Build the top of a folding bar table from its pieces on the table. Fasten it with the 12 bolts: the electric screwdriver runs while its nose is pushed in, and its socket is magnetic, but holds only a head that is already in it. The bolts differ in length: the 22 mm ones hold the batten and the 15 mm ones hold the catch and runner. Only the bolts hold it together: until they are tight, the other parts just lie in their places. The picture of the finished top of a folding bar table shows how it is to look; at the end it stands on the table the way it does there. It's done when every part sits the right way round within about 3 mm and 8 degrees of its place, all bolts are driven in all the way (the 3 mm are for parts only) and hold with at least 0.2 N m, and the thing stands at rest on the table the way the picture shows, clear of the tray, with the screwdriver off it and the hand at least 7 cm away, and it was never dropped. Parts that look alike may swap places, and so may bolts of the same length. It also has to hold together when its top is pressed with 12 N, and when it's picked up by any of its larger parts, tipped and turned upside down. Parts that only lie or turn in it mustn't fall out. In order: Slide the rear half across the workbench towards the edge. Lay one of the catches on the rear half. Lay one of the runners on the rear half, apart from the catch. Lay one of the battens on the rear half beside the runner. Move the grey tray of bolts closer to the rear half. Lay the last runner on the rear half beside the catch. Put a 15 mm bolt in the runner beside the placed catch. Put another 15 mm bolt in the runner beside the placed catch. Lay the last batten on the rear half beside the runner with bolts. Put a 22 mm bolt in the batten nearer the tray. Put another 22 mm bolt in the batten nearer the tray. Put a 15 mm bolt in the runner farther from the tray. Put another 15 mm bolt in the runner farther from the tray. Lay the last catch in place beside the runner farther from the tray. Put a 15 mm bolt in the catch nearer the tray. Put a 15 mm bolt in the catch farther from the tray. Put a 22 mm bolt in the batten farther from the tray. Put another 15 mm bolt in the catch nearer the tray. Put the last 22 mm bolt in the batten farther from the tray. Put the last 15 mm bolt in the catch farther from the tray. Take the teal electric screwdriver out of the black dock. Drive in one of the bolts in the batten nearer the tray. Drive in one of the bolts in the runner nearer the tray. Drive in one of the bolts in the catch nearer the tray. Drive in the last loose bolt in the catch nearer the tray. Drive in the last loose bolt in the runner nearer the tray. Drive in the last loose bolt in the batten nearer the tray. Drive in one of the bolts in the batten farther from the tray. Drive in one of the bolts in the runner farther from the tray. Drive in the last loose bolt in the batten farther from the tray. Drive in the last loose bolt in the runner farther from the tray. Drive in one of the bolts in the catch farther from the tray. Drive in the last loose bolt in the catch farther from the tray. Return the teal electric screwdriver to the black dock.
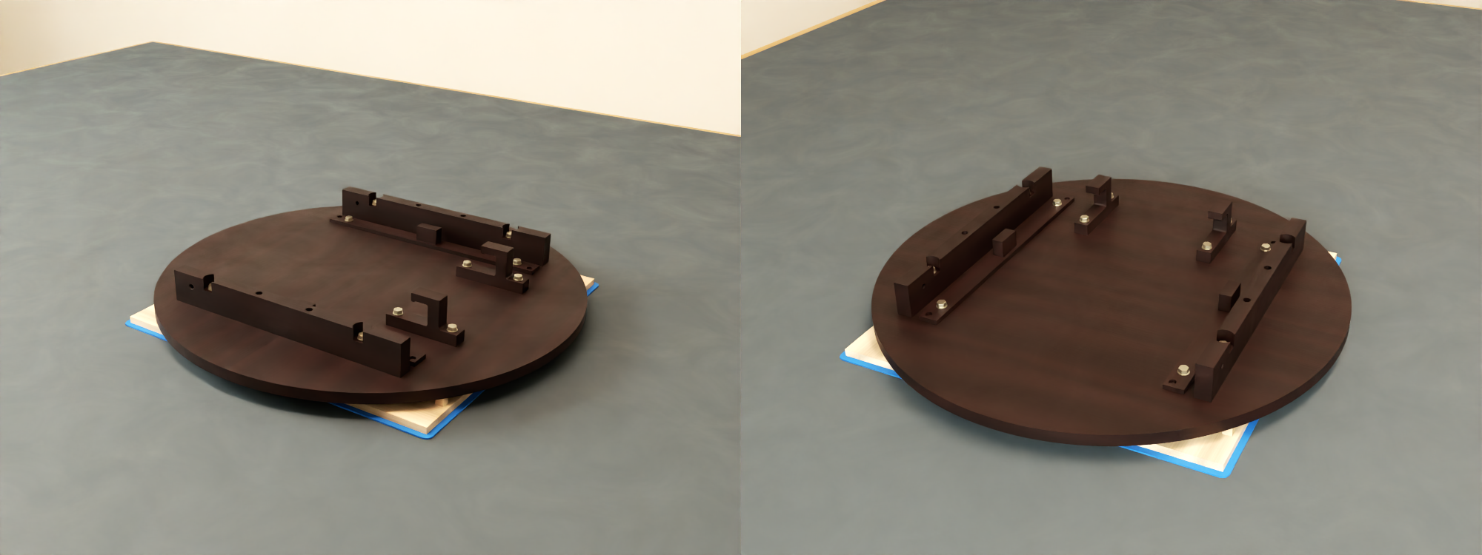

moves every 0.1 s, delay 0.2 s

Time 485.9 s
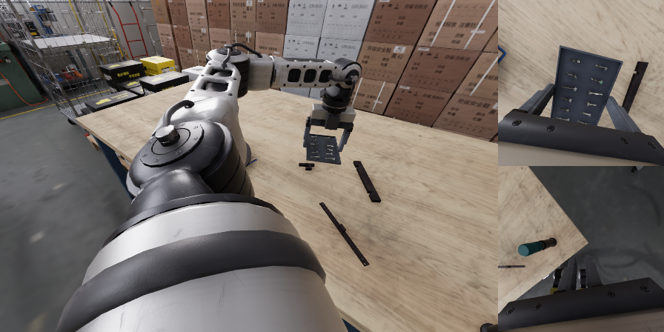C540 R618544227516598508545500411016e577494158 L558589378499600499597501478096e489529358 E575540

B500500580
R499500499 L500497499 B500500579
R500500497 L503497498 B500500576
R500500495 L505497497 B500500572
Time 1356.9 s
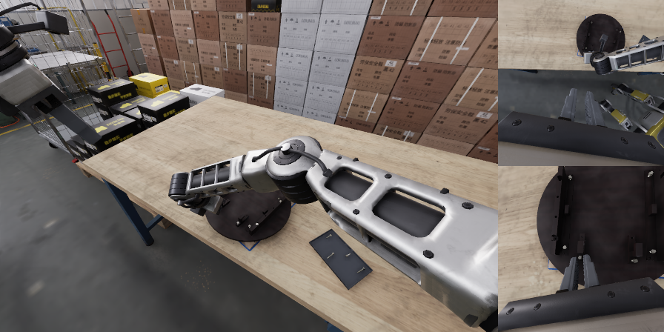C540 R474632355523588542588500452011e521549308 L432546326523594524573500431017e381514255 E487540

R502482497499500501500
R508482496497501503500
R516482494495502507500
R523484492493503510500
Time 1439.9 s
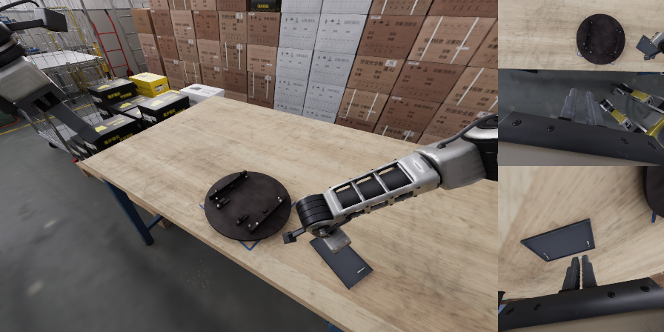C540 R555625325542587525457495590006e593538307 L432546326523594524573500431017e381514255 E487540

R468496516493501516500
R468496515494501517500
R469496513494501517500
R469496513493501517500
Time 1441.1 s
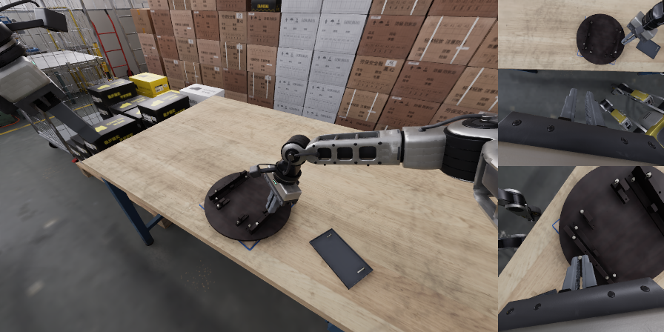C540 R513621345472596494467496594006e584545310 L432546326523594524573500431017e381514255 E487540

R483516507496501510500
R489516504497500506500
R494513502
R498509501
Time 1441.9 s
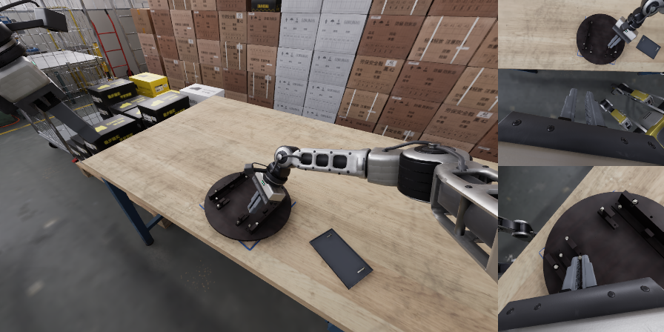C540 R502630349454588486468498595006e577555311 L432546326523594524573500431017e381514255 E487540

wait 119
R499500500
R498500499
R496501499
R495502499
R496504499
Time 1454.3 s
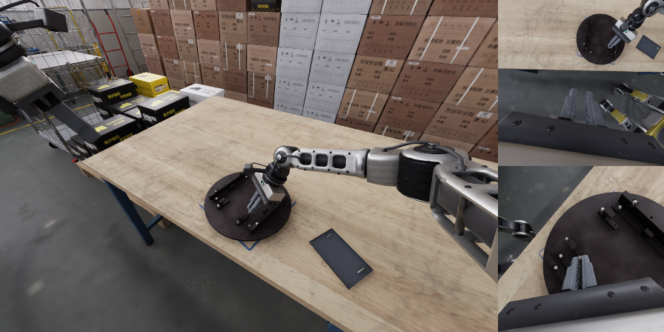C540 R502630349454588486468498595006e576555311 L432546326523594524573500431017e381514255 E487540

R498504499
R499503500
hold
hold
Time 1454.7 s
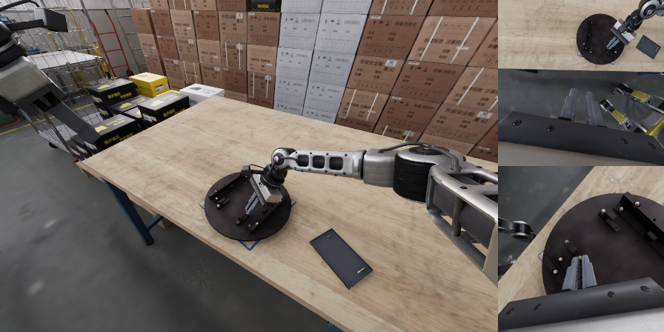C540 R501631349454588486468498595006e575556311 L432546326523594524573500431017e381514255 E487540

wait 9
R500501499
R500502499
R500503499
hold
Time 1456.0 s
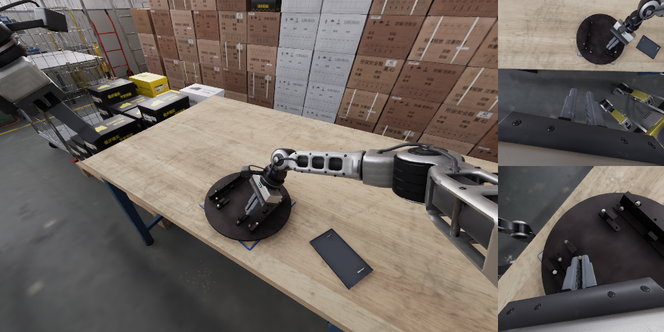C540 R500632349454588486468498595006e575556311 L432546326523594524573500431017e381514255 E487540

R500503500
hold
hold
hold
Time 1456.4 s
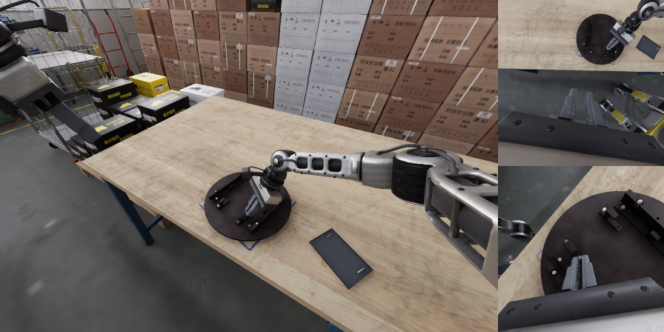C540 R500633349454588486468498595006e574557311 L432546326523594524573500431017e381514255 E487540

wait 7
R500501500
hold
R500501500
R500501500
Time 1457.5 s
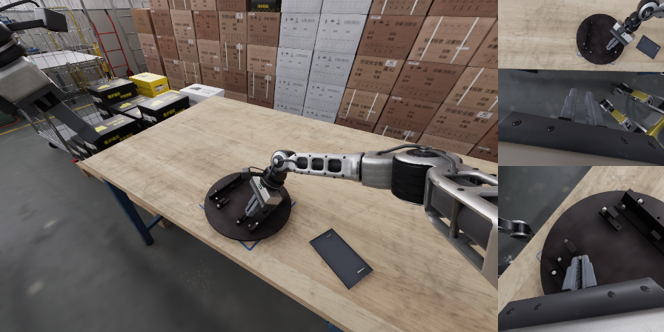C540 R501633349454588486468498595006e574557311 L432546326523594524573500431017e381514255 E487540

hold
hold
hold
hold
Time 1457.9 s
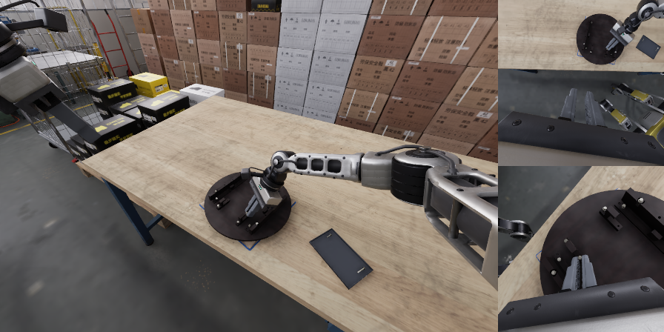C540 R500633349454588486468498595006e574557311 L432546326523594524573500431017e381514255 E487540

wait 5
R500500500500500500514
R500500500500500500505
hold
hold
hold
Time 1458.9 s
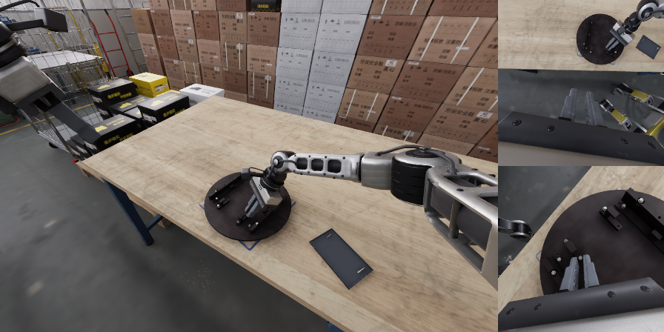C540 R500633349454588486468498595011e574557311 L432546326523594524573500431017e381514255 E487540

hold
hold
hold
hold
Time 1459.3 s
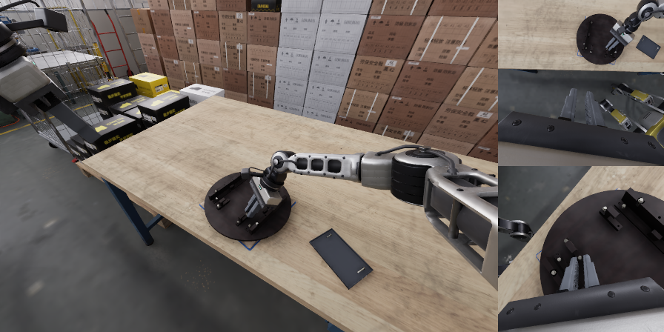C540 R500633349454588486468498595011e574557311 L432546326523594524573500431017e381514255 E487540

hold
hold
hold
hold
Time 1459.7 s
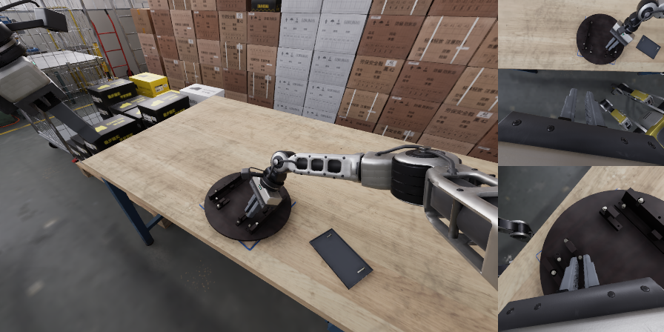C540 R500633349454588486468498595011e574557311 L432546326523594524573500431017e381514255 E487540

hold
hold
hold
hold
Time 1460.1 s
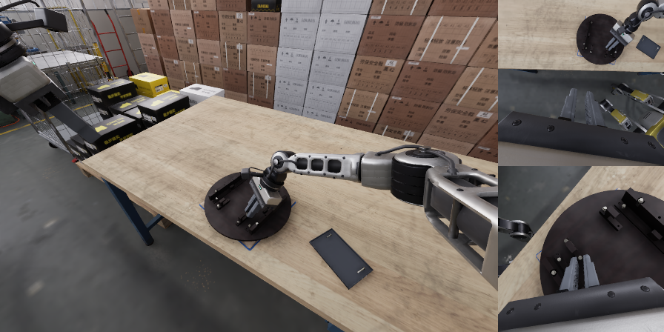C540 R500633349454588486468498595011e574557311 L432546326523594524573500431017e381514255 E487540

hold
hold
hold
hold
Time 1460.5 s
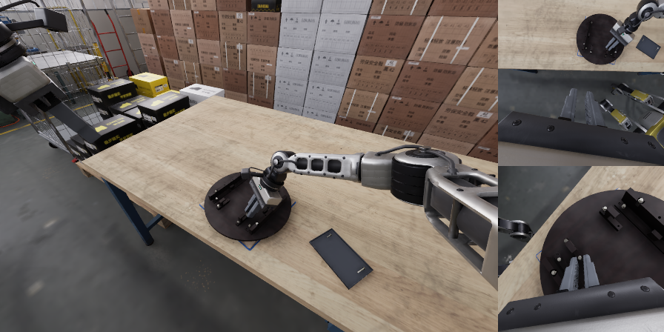C540 R500633349454588486468498595011e574557311 L432546326523594524573500431017e381514255 E487540

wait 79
R501499500
R502496500
R502490500
R502486500
R503482499499502500500e508487501
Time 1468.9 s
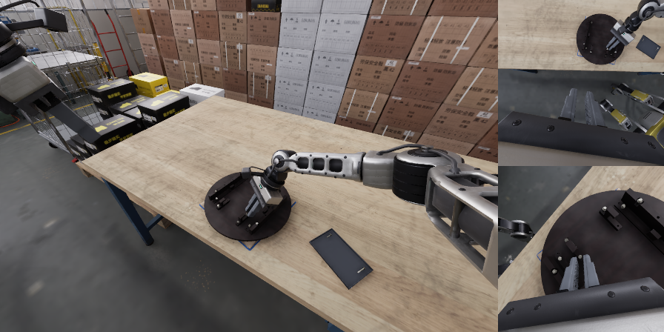C540 R501631349454588486468498595011e576556311 L432546326523594524573500431017e381514255 E487540

R505481499498504500500
R507483497495507500500
R510486495493511499500
R512489494491514499500
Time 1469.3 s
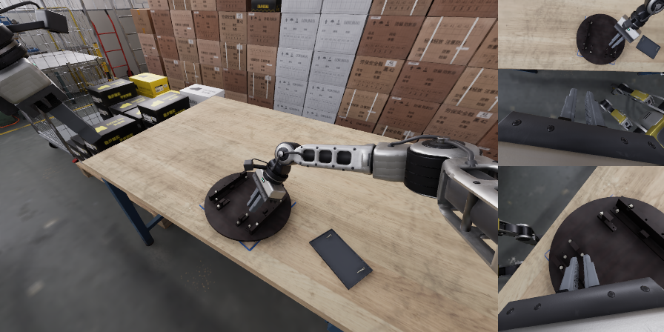C540 R503624348453587486474501597011e580551311 L432546326523594524573500431017e381514255 E487540

R513492492490515499500
R514494491489515500500
R515495491489515499500
R516496492489515499500
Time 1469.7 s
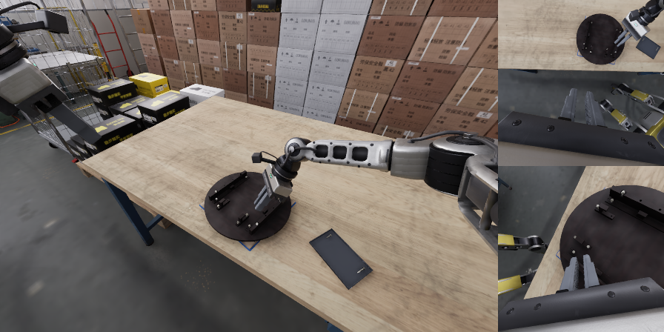C540 R509620345451586484496516599011e587549308 L432546326523594524573500431017e381514255 E487540

R517497492489515499500
R517498491489515499500
R516499490489515499500
R517499491489515498500
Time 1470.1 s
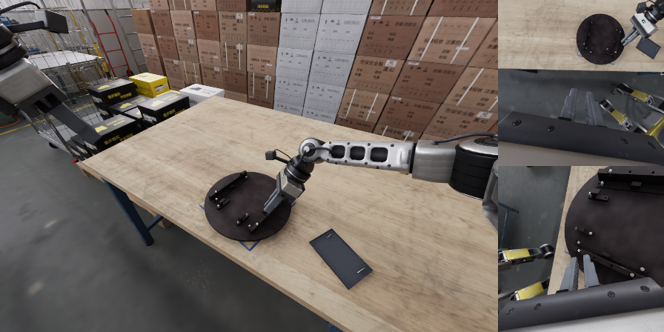C540 R516619341448583482518532593011e594548304 L432546326523594524573500431017e381514255 E487540

R517499491489515498500
R516499492489514498500
R515501492488514499500
R516501492488514499500
